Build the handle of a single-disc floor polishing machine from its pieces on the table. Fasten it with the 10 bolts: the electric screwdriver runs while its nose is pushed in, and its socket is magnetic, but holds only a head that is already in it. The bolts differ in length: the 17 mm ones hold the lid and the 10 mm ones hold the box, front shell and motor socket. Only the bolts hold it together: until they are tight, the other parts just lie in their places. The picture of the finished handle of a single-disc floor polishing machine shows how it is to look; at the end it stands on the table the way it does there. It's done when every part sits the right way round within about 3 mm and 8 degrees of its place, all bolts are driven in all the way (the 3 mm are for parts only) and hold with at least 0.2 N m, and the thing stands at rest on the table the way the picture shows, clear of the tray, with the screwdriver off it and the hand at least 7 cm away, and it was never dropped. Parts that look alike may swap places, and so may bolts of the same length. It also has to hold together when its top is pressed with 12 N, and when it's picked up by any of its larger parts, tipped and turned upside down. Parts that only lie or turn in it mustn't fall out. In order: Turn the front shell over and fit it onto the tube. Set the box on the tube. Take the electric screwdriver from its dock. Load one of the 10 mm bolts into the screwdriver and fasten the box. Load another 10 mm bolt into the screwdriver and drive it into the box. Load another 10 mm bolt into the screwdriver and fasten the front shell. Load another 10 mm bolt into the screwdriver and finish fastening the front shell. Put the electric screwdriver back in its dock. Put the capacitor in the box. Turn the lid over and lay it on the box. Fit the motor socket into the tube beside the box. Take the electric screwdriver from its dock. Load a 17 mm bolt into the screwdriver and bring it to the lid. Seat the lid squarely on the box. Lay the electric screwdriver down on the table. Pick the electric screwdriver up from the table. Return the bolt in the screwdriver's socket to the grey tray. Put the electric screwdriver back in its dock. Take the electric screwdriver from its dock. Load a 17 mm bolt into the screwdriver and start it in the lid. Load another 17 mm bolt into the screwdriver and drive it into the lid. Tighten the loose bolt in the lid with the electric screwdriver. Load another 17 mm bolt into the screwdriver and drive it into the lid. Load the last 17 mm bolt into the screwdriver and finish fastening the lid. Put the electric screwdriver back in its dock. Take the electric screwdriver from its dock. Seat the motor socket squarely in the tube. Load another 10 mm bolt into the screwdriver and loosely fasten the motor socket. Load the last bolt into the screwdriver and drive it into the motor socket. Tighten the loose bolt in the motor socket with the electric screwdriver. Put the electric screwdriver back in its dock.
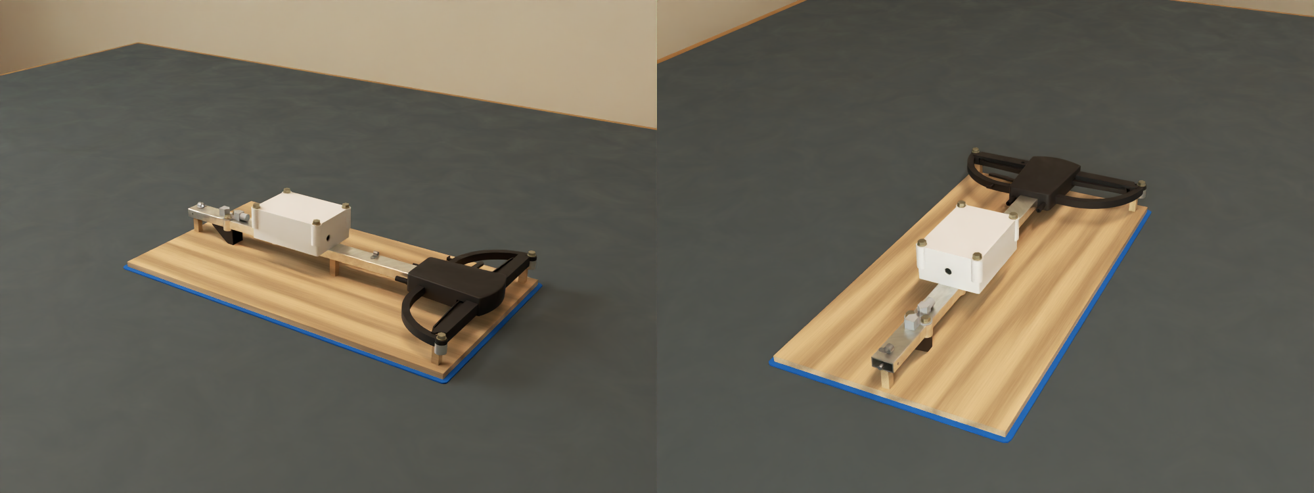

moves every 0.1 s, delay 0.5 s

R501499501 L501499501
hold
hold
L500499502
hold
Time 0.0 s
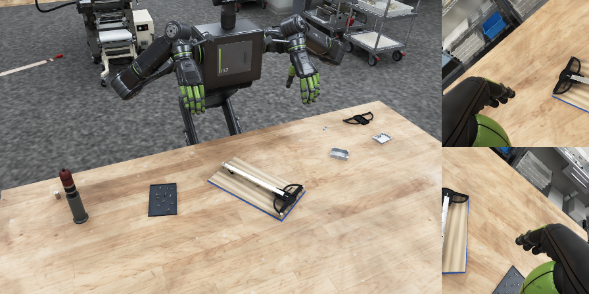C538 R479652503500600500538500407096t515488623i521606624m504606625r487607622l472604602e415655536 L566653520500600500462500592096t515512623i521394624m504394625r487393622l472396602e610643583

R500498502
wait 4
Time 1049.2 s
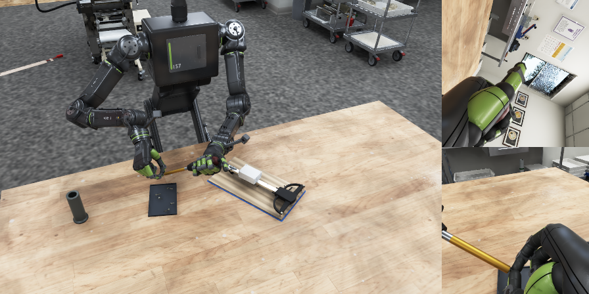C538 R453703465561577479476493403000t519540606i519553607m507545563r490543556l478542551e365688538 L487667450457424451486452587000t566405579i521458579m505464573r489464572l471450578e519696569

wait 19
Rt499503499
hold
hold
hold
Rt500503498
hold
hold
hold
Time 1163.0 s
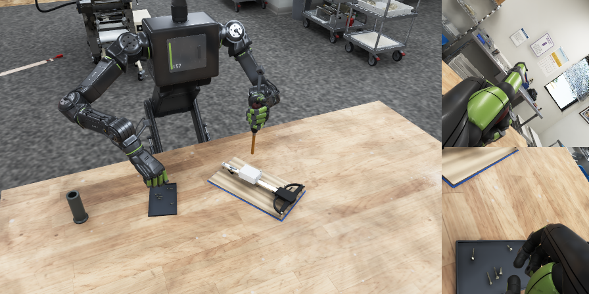C538 R446713468492600506596509473003t517534606i518560608m506543574r490540566l479539560e370672522 L517652482427489433432508573000t566405579i521460577m505467569r489467568l471453576e553700594

R511502511508458499500
R510502510507462499500
R507501507505471500500
R504500505504481500500
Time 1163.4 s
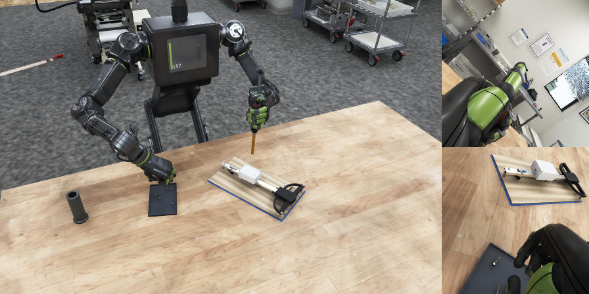C538 R450715472489599509595508530003t517534606i518560608m506543574r490540566l479539560e386671514 L517652482427489433432508573000t566405579i521460577m505467569r489467568l471453576e553700594

R501499503502490500500
hold
hold
hold
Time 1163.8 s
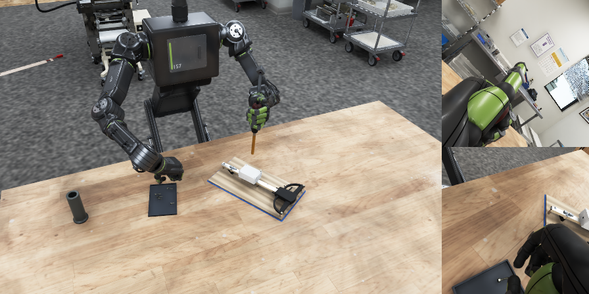C538 R454716476484598512566501576003t517534606i518560608m506543574r490540566l479539560e405668509 L517652482427489433432508573000t566405579i521460577m505467569r489467568l471453576e553700594

hold
hold
hold
hold
hold
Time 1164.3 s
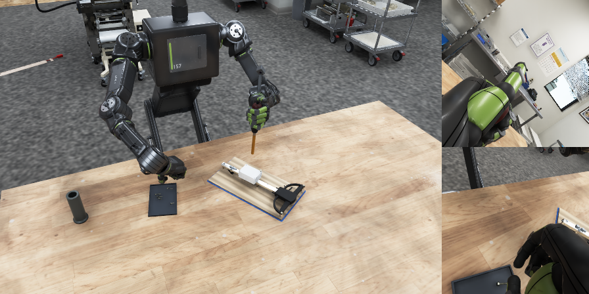C538 R454716476483598512559500581003t517534606i518560608m506543574r490540566l479539560e409667508 L517652482427489433432508573000t566405579i521460577m505467569r489467568l471453576e553700594

hold
hold
hold
hold
R500499501
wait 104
Re499492497
Re497486496
Re497485495
Re499485496
Re499485496
Re500484496
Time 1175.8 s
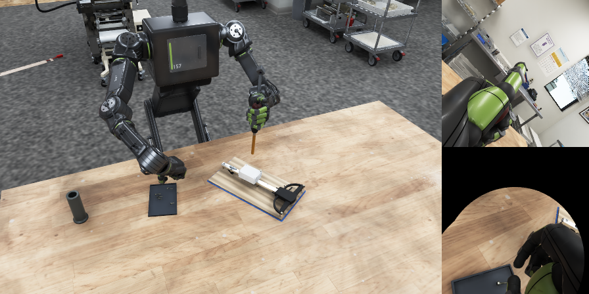C538 R454716476483598512559500581003t517534606i518560608m506543574r490540566l479539560e409666508 L517652482427489433432508573000t566405579i521460577m505467569r489467568l471453576e553700594

Re501486496
Re503485497
Re504485497
Re505485497
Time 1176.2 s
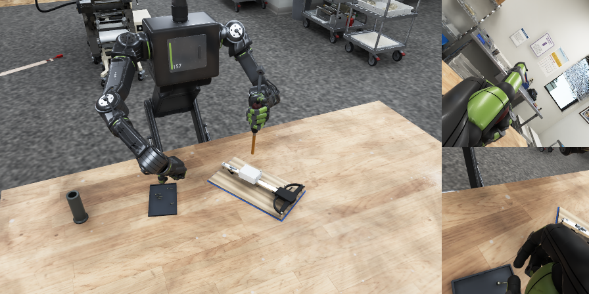C538 R454716476483598512559500581003t517534606i518560608m506543574r490540566l479539560e407659506 L517652482427489433432508573000t566405579i521460577m505467569r489467568l471453576e553700594

Re505486498
Re506486498
Re508487498
R500499502e509487499
